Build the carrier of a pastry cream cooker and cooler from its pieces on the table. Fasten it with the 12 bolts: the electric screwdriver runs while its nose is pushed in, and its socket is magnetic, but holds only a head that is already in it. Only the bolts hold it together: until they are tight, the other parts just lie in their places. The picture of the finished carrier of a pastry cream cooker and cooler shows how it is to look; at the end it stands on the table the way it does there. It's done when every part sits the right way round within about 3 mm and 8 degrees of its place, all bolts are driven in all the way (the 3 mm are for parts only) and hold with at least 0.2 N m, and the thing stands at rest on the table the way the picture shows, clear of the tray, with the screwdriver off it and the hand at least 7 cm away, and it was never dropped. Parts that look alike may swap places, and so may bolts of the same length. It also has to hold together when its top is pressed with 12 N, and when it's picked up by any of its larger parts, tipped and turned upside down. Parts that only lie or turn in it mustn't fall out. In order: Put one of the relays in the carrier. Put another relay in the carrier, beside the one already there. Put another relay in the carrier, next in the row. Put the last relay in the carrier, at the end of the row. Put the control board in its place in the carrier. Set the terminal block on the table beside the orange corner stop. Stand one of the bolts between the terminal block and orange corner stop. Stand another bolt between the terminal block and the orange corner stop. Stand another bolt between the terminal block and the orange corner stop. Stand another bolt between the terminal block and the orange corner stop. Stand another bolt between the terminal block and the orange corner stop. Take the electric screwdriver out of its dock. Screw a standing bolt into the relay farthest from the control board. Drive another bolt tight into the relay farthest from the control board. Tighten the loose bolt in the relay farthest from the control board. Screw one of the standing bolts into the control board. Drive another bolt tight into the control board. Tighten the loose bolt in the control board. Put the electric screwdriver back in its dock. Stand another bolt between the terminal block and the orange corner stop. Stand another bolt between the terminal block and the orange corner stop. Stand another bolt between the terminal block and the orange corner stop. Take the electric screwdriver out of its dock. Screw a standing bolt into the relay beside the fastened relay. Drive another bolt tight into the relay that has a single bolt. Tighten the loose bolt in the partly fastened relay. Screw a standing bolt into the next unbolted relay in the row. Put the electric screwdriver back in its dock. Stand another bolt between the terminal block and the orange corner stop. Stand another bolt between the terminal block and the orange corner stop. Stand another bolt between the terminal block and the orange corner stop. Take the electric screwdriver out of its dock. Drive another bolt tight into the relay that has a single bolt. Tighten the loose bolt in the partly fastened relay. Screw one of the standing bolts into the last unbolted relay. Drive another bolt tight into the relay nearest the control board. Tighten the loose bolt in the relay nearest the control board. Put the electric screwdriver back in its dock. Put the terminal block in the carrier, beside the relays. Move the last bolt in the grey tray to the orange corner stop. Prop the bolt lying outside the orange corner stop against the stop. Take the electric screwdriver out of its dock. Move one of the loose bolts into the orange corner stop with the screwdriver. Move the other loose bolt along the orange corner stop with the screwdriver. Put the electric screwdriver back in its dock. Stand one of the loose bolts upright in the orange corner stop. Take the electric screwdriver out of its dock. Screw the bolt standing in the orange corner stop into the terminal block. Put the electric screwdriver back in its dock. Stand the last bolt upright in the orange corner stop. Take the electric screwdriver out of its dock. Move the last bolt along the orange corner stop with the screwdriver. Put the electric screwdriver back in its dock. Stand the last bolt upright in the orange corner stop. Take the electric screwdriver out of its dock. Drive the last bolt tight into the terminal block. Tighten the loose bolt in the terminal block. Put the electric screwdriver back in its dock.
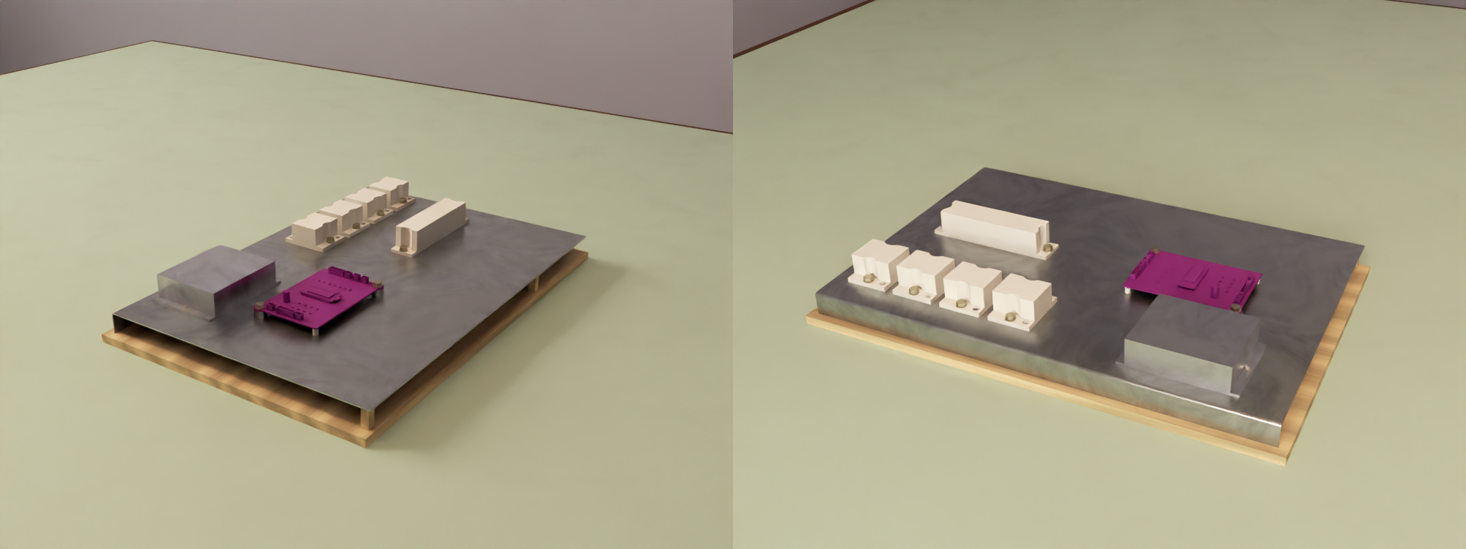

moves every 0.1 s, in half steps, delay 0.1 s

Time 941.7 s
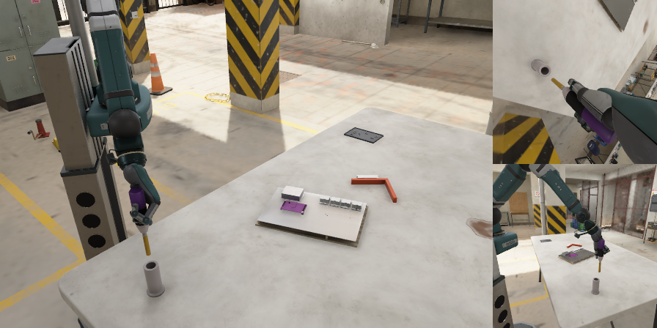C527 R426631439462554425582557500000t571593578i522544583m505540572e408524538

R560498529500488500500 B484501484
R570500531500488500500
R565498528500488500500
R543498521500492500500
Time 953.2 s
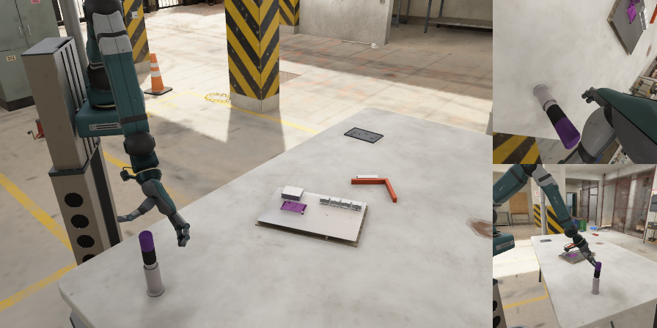C527 R437651458474554420581558513096t515463606i521630607m504630608e409529534

R514470541500494500500
R512478530500494500500
R506490515
hold
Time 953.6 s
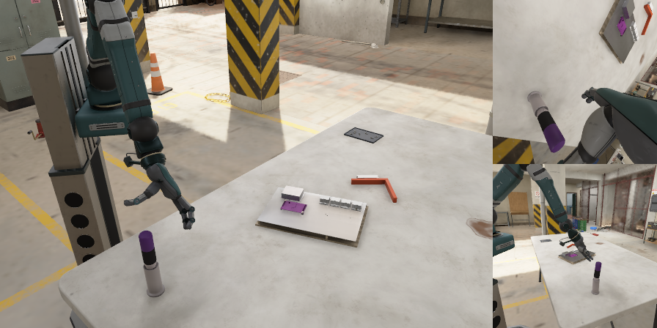C527 R440645466478554419580558516096t515463606i521630607m504630608e409522542

R502500500
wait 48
Rt500503503i498496504m500489504
Rt501509509i496489510m500453505
Rt500519514i495482513m501424485
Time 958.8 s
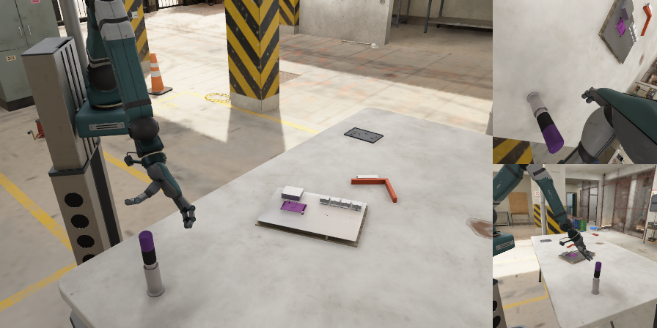C527 R440645466478554419580558516096t515464608i521628609m504625611e409522542

Rt498521513i495482512m502429466
Rt500516509i497485508m503457461
Rt502509504i499491504m502485476
Rt502504502
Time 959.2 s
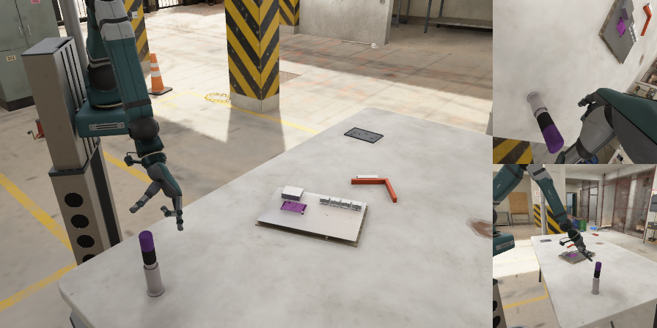C527 R440645466478554419580558516077t514486622i515609622m506545579e409522542

hold
Rt499500500m500500499
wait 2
Rt500511501i500483500
Rt500516500i500482497
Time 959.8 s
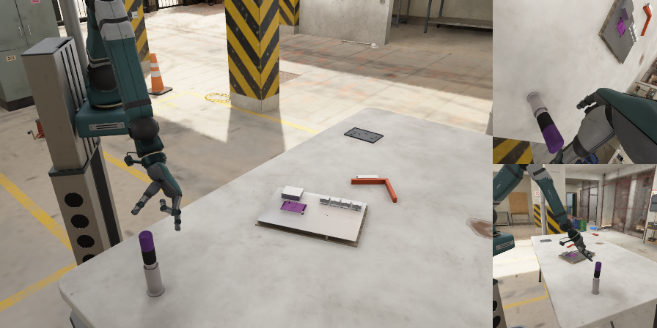C527 R440645466478554419580558516072t515488623i515605624m506544574e409522542

Rt500515499i500484494
Rt500511494i501486484
Rt500512487i501488487
Rt501511484i501490490
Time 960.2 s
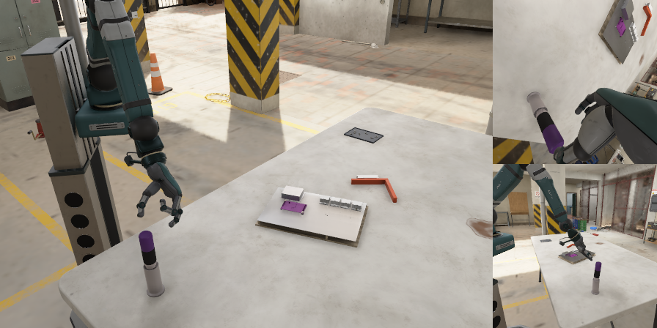C527 R440645466478554419580558516044t515505622i516583617m506544574e409522542

Rt501511488i501491497
Rt501511493i501487499
Rt500510498i501488500
Rt501511499i501490500
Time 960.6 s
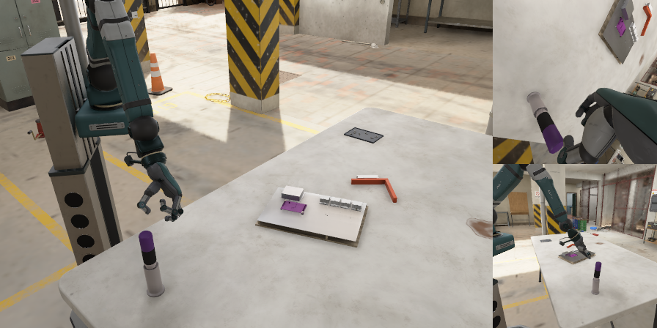C527 R440645466478554419580558516020t517521607i517567608m506544574e409522542

hold
Rt501505500
Rt500506500
Rt500498500i501497499
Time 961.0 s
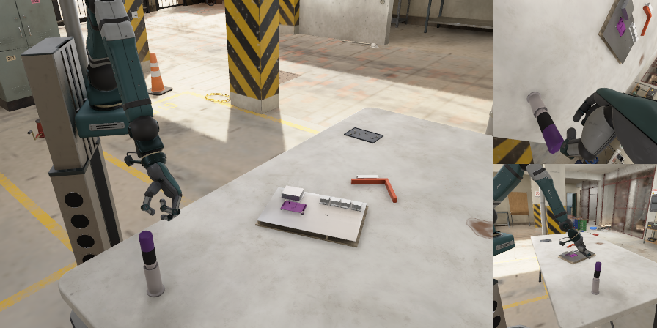C527 R440645466478554419580558516007t518529606i518560608m506544574e409522542

Rt500503497i501492496m500500498
Rt501509494i503487492m500500497
Rt502515493i503486492m500500497
Rt501511496i501492496m500500497
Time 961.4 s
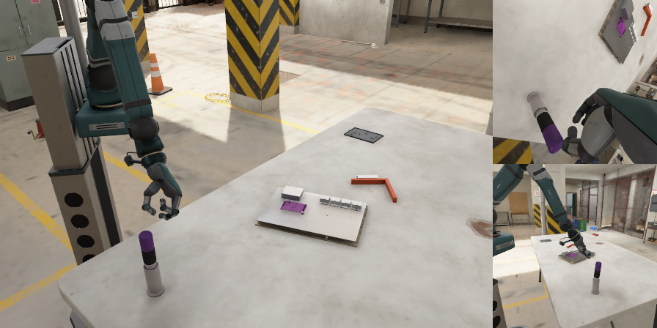C527 R440645466478554419580558516000t518536603i521550603m506544572e409522542

Rt500497504i498510506m500500503
hold
hold
Ri498503501
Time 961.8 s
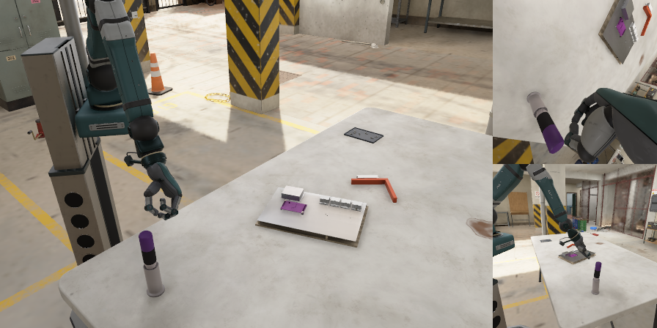C527 R440645466478554419580558516000t518537605i520556607m506543573e409522542

hold
Ri499500500
hold
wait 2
R508502511501502496500
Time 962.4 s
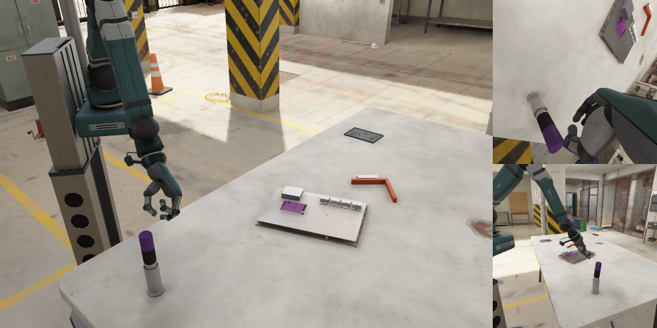C527 R440645466478554419580558516002t518534606i518559608m506544574e409522542

R526510532505504491500
R543516553508508487500
R553518568511510481500
R555520579513512480500
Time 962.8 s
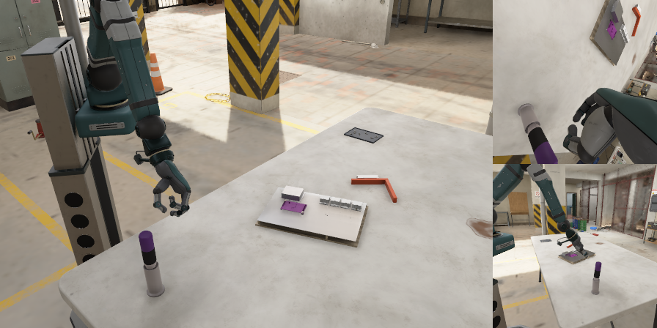C527 R446648475479559422585550515002t518534606i518559608m506544574e411522543

R554524587515510480500
R553526591517510480500
R551524590517510480500
R547524590517510480500
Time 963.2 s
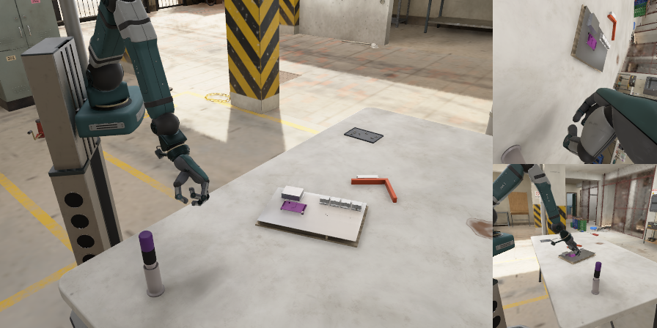C527 R459654496483572433593534512002t518534606i518559608m506544574e420523549

R545524594519510481500
R542522595519510481500
R539520595521510483500
R534520596521510483500
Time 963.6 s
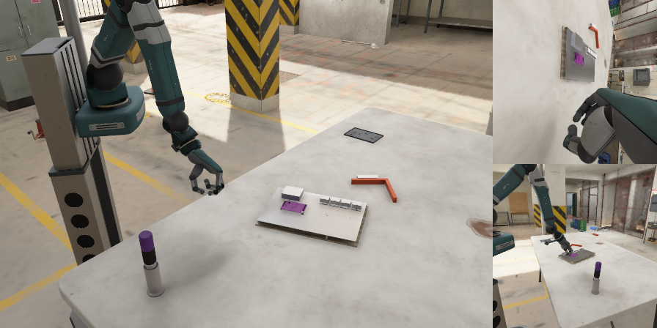C527 R468659516488582445598519508002t518534606i518559608m506544574e427524555

R532520600523510483500
R527522603522510485500
R523522603524510485500
R519524602524510485500
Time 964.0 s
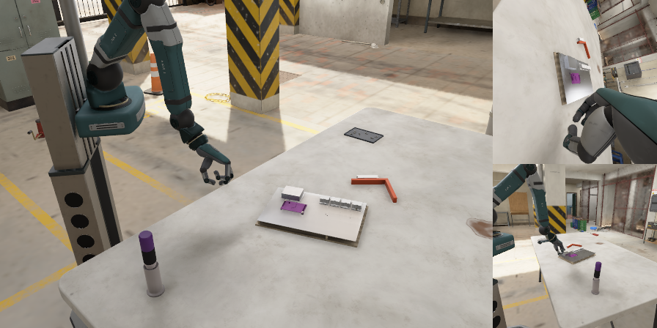C527 R473664538495591460600507502002t518534606i518559608m506544574e434526562

R513524601524510487500
R509522600526510488500
R503522602526510490500
R501522601528510490500
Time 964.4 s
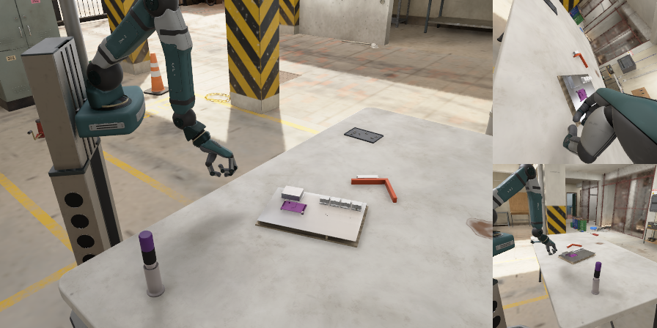C527 R475670559500598478600498494002t518534606i518559608m506544574e442530570

R499524599527510492500
R496524598529510492500
R489526601529510492500
R485528601531510495500
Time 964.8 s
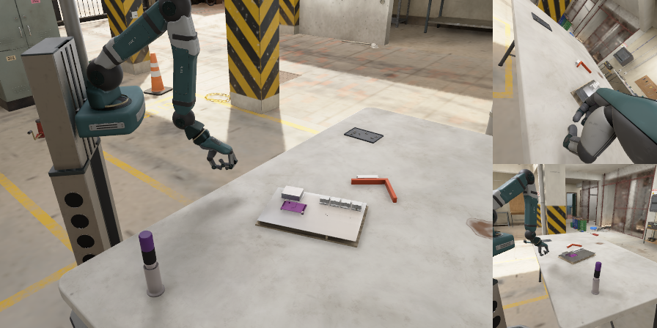C527 R474675581505600499599494485002t518534606i518559608m506544574e449536581

R483528599531510496500
R482526592531510498500
R481524586528508500500
R483522572524508500500
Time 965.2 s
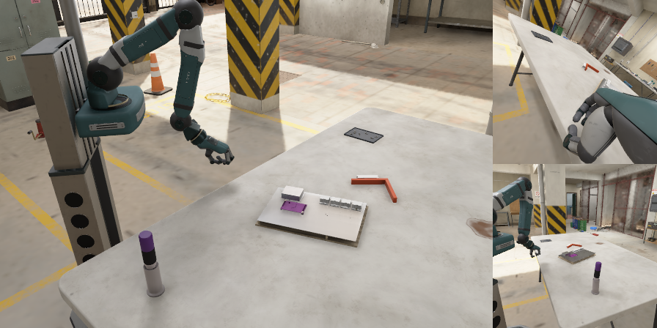C527 R470681601507598520597497477002t518534606i518559608m506544574e456544594

R486516555520506501500
R489510535512504500500
hold
hold
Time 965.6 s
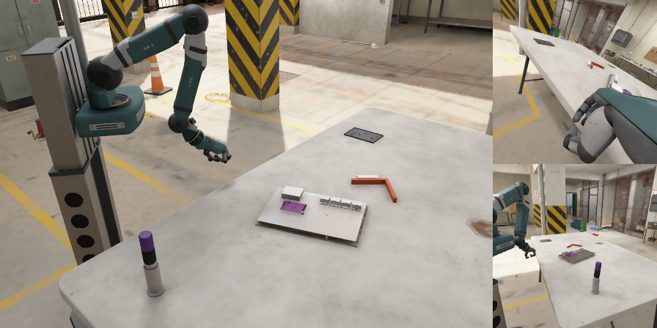C527 R468683609508595529597500474002t518534606i518559608m506544574e457548600

R500500502
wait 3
B500500500
R500500502 B504500505
R499500510500498500500 B511500515
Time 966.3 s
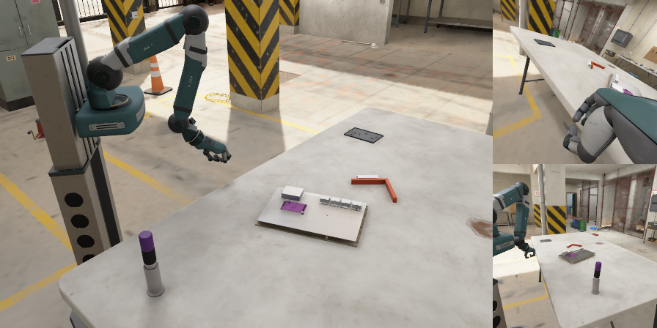C527 R468683610508595530597500474002t518534606i518559608m506544574e458549602

R497500520500494502500 B520500525
R495502526500492502500 B529501533
R495500525500492500500 B537501542
R494500525500492500500 B544501550
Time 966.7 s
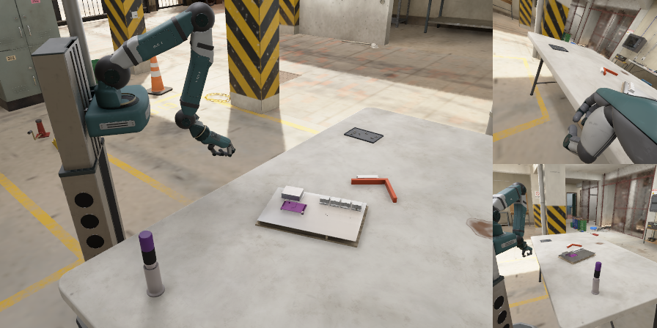C527 R472683624504595530599500487002t518534606i518559608m506544574e463549614

R493500523500492500500 B548501557
R490500522500492500500 B552502565
R490500520500494500500 B553502569
R491500515500496500500 B552502569
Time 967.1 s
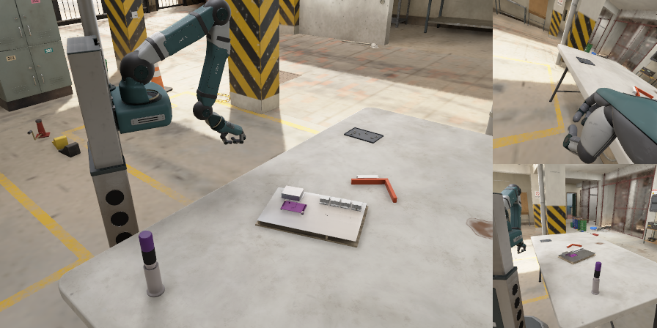C527 R483683657495595530599500516002t518534606i518559608m506544574e478549648

R494500508500498500500 B550502568
B547502565
R502500497 B542501558
R507500490500504500500 B536501550
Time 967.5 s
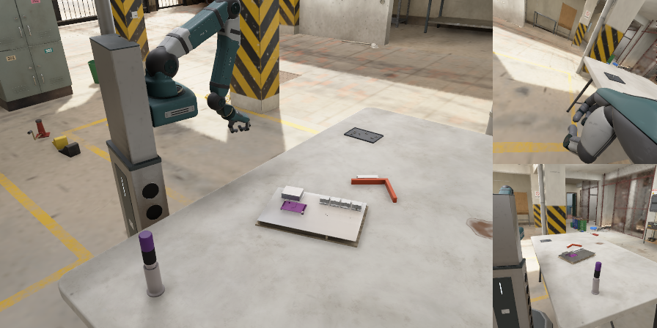C527 R487683685488595528593500537002t518534606i518559608m506544574e484549674

R514498486500506500500 B528500540
R519498482500508500500 B520500528
R521498478501510499500 B510499516
R524500476501510499500 B505499506
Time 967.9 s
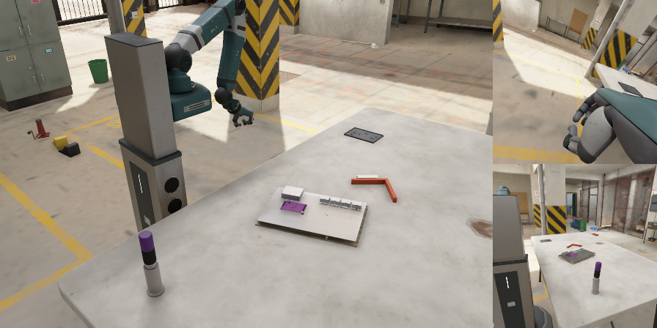C527 R491683696487595528591500542002t518534606i518559608m506544574e489549682

R522500477500510500500 B511499503
R517500486 B523499503
R513502496500504500500 B534499502
R508502497 B544499501
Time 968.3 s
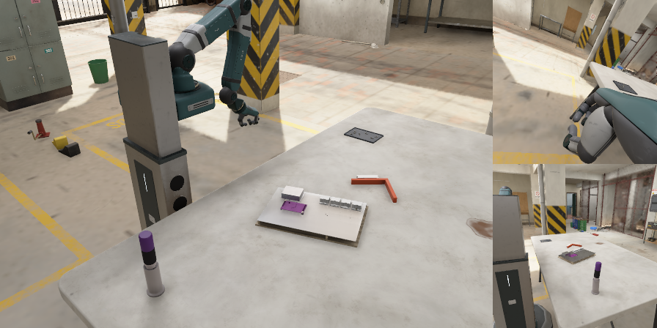C527 R499683698489595528593500537002t518534606i518559608m506544574e498549686

B553499501
B559500502
B563500502
B565500501
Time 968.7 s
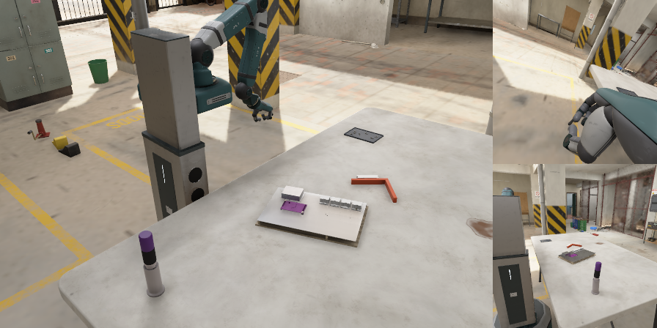C527 R515683711489595529593500537002t518534606i518559608m506544574e512549698

R501500499 B563499501
B559500501
B553500502
B545500501
